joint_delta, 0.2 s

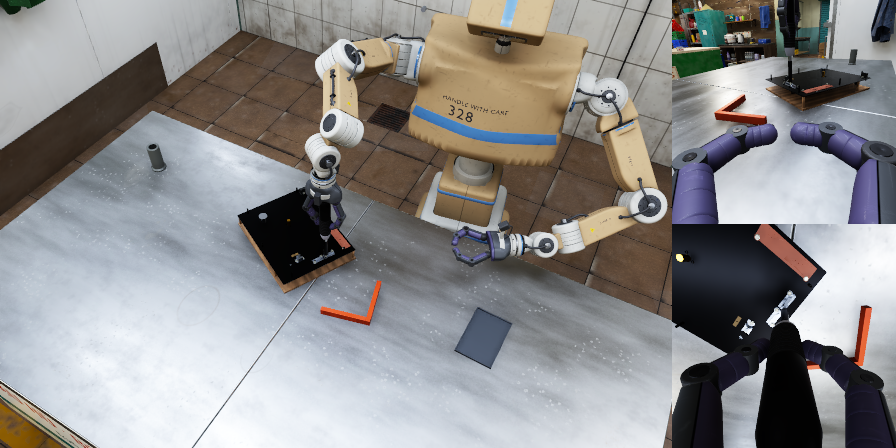R joints 121 18 -137 62 -69 41 45, 509 -313 185, 1 0 -100, 6 100 1, 22, tips 0 -18 145, 0 21 146. L joints 41 39 -78 99 4 15 137, 413 7 110, 34 -94 -3, -94 -34 0, 9, tips 0 13 130, 0 -13 131. Torso joints 436. Base. Camera 1400 45 1270, -62 -23 -75, -34 94 0

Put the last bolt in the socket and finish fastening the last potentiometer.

R500504502505501495502485t500529484i500460478 L500500500500500500500501t500500500i500500500 B500500500
